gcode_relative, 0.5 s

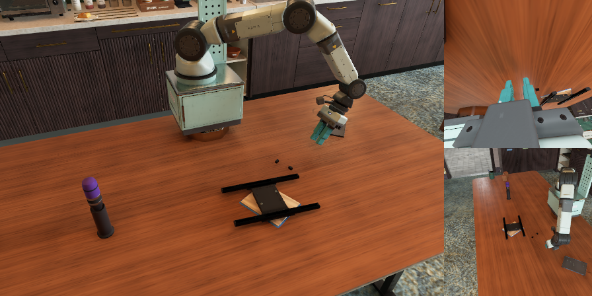R 292 350 811, 4 -51 -86, 100 5 1, 23. Camera 1099 -329 1505, -76 28 -59, 35 94 -1

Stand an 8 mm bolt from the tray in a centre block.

G91 G1 X-51.4 Y68.0 Z5.6 A18.0 B0.9 C-5.4 S23.3
